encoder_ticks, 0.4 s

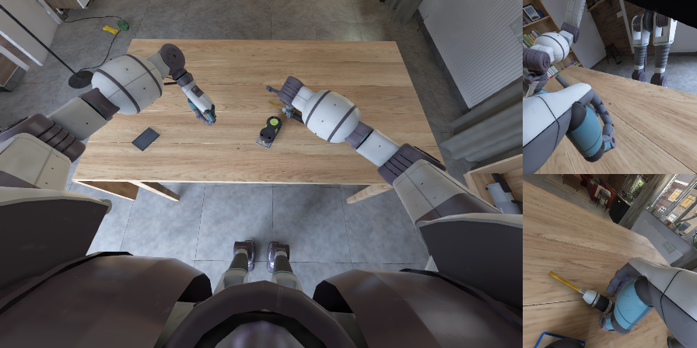R joints 53 28 -62 89 11 -86 85, 732 -124 797, 0 0 -100, 84 -54 0, 48, tips 22 24 154, 29 92 155, 6 92 155. L joints 59 47 -60 80 102 -89 -88, 597 276 856, -13 4 -99, 43 90 -2, 0, tips 25 -49 132, 28 -65 135, 9 -56 78. Torso joints 550. Base. Camera 109 3 1504, 36 2 -93, 6 -100 0
2648,2362,1339,3060,2177,1070,3020,48,22,24,154,29,92,155,6,92,155,2721,2578,1366,2962,3204,1036,1049,0,25,-49,132,28,-65,135,9,-56,78,550,0,0,2048

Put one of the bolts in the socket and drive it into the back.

2651,2358,1330,3048,2180,1074,3028,49,22,23,154,29,93,155,6,93,155,2722,2579,1366,2962,3204,1035,1049,0,25,-52,131,29,-63,133,9,-56,78,550,0,0,2048
